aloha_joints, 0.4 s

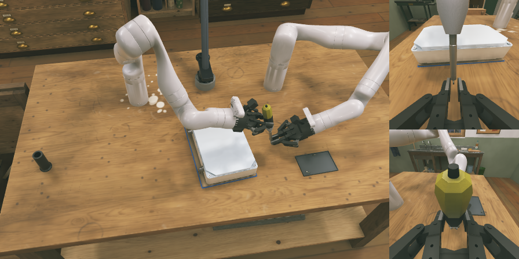R joints 13 48 -21 109 -97 49 -23, 424 156 195, -8 94 -33, 100 8 1, 32. L joints -61 78 -55 113 -2 36 116, 421 226 59, 1 -89 -45, -100 -1 0, 13. Camera 1148 -214 1131, -61 8 -79, 14 99 0
[-1.073, 1.363, -0.966, 1.975, -0.032, 0.631, 2.027, 0.15, 0.219, 0.835, -0.366, 1.899, -1.689, 0.860, -0.396, 0.38]

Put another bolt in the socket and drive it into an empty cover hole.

[-1.042, 1.222, -0.945, 1.935, -0.021, 0.674, 1.954, 0.20, 0.202, 0.708, -0.335, 1.874, -1.597, 0.798, -0.616, 0.00]
